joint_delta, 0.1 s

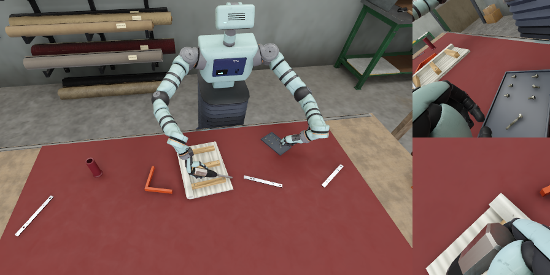R joints 71 50 -47 60 109 -76 118, 694 -217 103, 13 87 -48, 39 -49 -78, 24, tips 10 20 104, 18 59 106, 3 54 106. L joints 60 44 -28 59 138 -124 -32, 548 250 51, -21 0 -98, 13 99 -3, 2, tips 14 -28 90, 15 -50 92, 5 -36 62. Torso joints 181. Base. Camera 1255 -294 981, -66 10 -75, 13 99 1

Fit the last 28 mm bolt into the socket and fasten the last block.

R522472492493559432525485t504522493i499483495m501495498 L499501500501500500500499t500500500i500500500m500500500 B500500500
